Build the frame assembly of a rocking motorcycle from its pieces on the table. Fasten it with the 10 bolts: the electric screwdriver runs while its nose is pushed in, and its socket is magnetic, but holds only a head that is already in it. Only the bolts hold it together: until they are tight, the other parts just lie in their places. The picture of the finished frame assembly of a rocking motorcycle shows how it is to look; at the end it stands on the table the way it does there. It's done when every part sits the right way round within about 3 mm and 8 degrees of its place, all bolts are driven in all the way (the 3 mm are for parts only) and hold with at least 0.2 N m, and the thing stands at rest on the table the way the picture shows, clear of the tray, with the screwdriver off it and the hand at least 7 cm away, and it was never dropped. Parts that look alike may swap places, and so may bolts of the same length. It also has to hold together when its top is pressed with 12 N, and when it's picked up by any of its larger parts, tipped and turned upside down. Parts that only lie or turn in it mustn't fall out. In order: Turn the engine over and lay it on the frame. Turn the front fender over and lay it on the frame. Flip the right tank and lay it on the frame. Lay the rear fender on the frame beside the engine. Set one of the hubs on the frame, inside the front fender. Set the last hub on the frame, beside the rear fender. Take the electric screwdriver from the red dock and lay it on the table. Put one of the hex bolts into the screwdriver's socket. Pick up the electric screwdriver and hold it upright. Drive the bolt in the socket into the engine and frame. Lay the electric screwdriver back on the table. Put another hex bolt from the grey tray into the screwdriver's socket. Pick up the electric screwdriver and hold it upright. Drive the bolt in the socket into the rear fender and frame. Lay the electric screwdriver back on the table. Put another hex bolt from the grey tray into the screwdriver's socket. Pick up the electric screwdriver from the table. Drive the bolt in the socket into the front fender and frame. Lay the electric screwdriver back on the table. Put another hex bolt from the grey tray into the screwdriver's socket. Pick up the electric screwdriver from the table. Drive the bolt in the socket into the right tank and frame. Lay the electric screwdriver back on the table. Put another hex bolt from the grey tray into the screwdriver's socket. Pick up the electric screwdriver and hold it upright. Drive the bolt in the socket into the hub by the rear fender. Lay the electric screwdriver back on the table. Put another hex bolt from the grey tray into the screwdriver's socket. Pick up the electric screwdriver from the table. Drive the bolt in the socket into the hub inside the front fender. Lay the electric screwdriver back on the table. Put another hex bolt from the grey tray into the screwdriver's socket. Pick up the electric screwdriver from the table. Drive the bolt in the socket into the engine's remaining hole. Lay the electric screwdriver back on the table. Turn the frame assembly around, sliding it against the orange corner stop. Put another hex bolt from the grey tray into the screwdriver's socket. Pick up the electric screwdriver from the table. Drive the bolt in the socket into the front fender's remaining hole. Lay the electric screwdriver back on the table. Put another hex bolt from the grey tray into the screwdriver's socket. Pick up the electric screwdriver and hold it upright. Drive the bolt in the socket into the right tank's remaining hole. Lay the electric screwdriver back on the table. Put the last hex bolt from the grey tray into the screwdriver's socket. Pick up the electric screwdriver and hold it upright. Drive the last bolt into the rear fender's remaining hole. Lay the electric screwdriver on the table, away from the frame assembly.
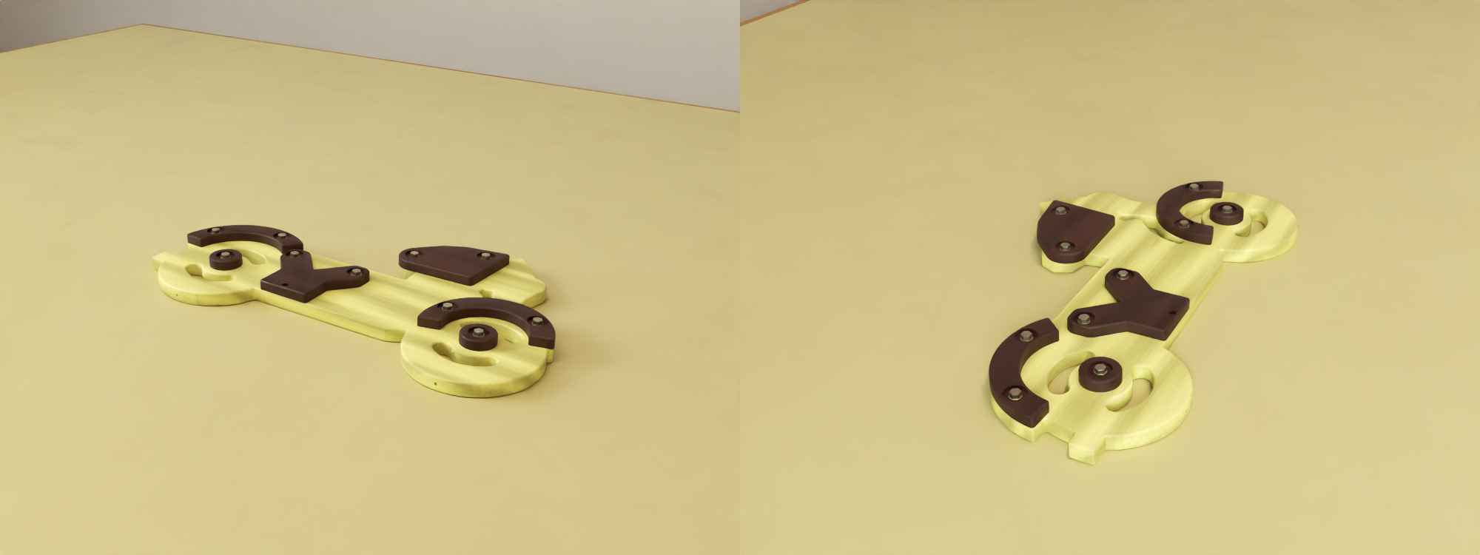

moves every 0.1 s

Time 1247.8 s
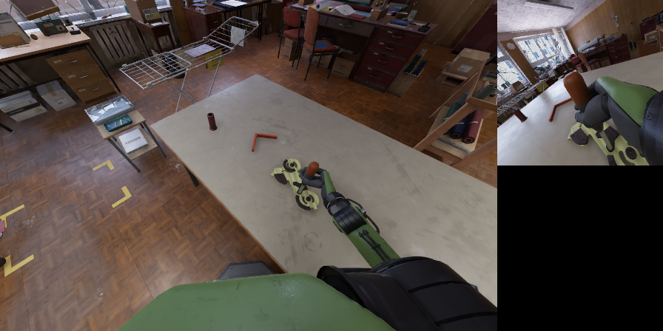C554 R555632337430546555558491581001t515545622i523562623m506560623r490545558e602609224 E495554

hold
hold
R501505500
hold
hold
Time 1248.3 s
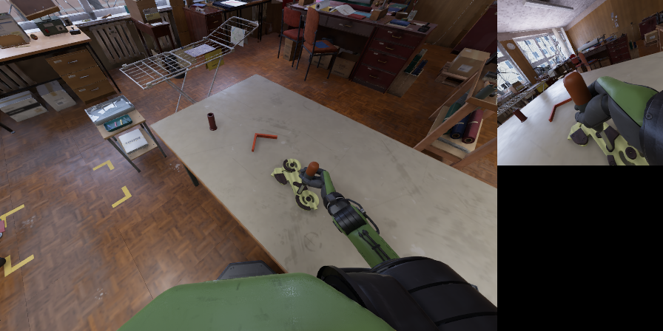C554 R555633337430546555558491581001t515545622i523562623m506560623r490545558e602609224 E495554

hold
hold
R501505500
hold
hold
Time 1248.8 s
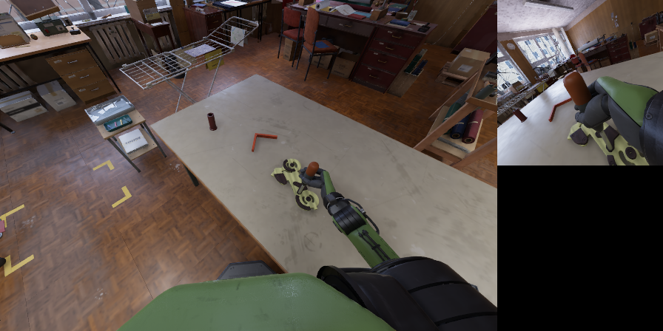C554 R555633337430546555558491581001t514545622i524562623m506560623r490545558e602609224 E495554

Rt499518492
hold
R501505501
Rr500499499
hold
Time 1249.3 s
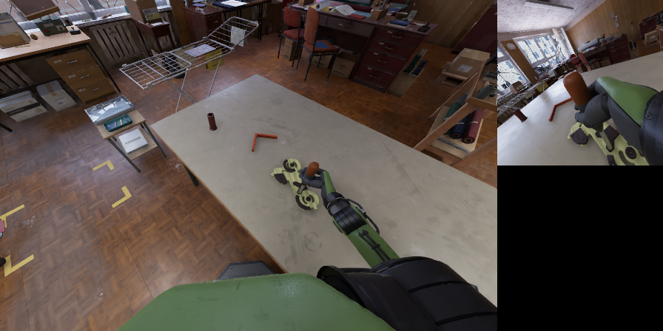C554 R555633337430546555558491581001t515545622i524562623m506560623r490545558e602609224 E495554

hold
hold
hold
R501505500
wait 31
R501503500
R501501500
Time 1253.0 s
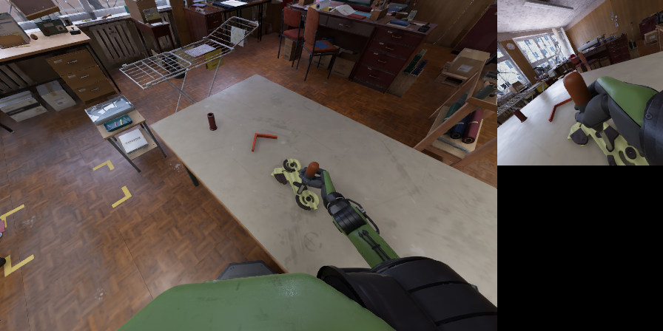C554 R555633337430546555558491581001t515545622i524562623m506560623r490545558e602609224 E495554

R501498500500499500500
R501497500
R501498500
hold
R500501499500500500500
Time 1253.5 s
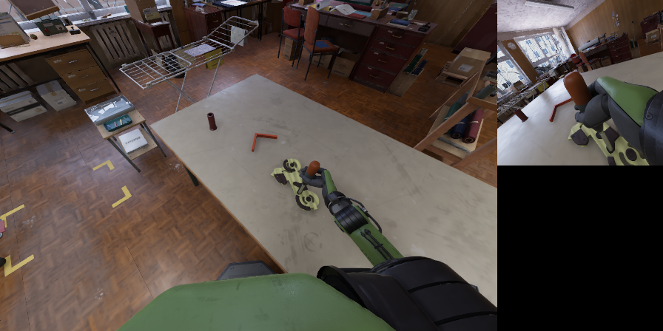C554 R555632337429546554557492582002t515545622i523562623m506560623r490545558e604608224 E495554

R500504499
R500507499500501500500
R500509500
R500508500499502500500
hold
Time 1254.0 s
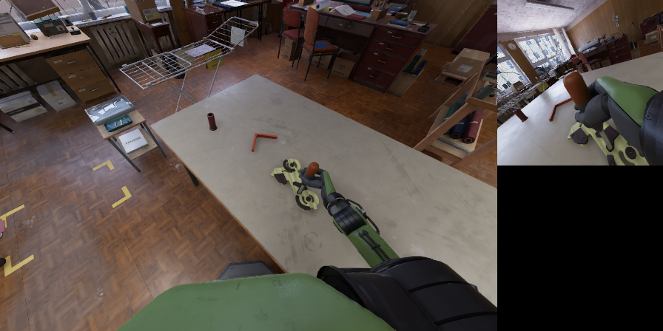C554 R555633337430546555557491581001t515545622i524562623m506560623r490545557e602609224 E495554

R501506501
hold
R502503501499500501500
R502501500
R501498500500499501500
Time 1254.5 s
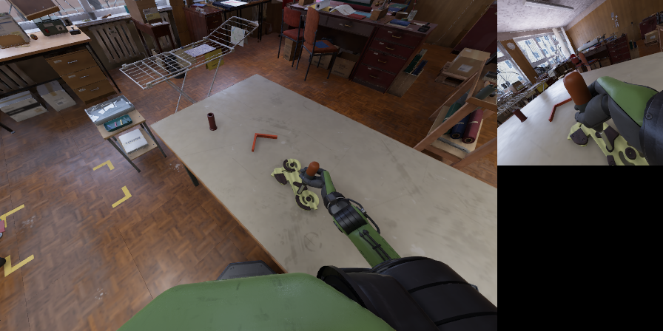C554 R555632337430546554557491581001t515545622i523562623m506560623r490545557e602609224 E495554

R500497500
R500498500
hold
R500501499
R500504499
R501507500500501500500
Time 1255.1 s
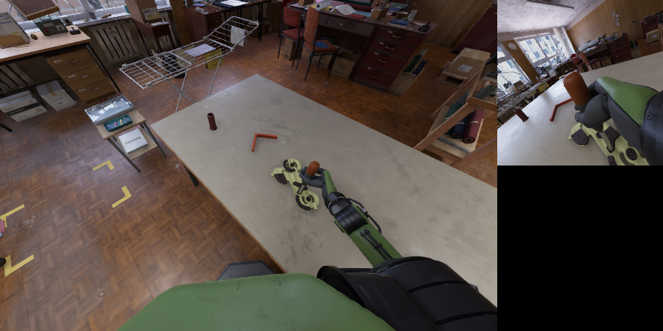C554 R555632337429546554557491582002t515545622i523562623m506560623r490545557e603608224 E495554

R501508500499502500500
R501507500t498518492
hold
R500506501
R501506501
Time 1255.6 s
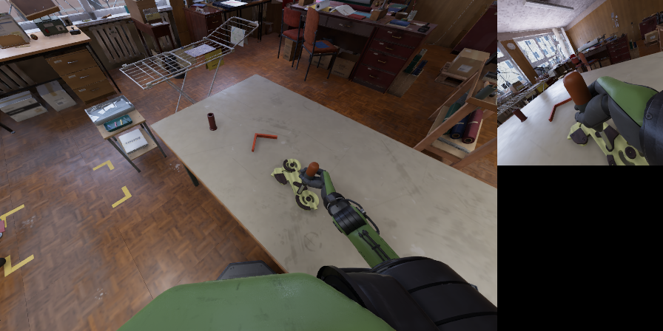C554 R555633337430546555558491581001t515545622i524562623m506560623r490545557e602609224 E495554

R501504501
R502501500499500501500
R501498500500499501500
R501496500
hold
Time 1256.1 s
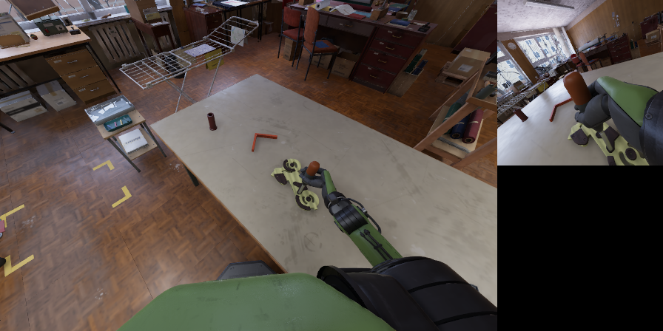C554 R555632337430546554557491582002t515545622i523562623m506560623r490545557e603608224 E495554

R500499500500500500500
R500501500
R500504500
R500507500500501500500
R500508500
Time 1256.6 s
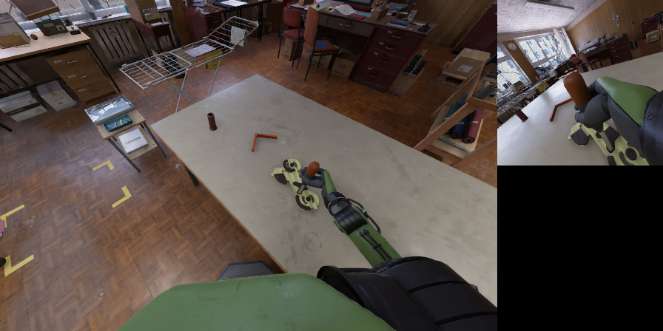C554 R555633337430546555557491582002t515545622i523562623m506560623r490545557e602609224 E495554

R501507500499501500500
hold
hold
hold
R501503501
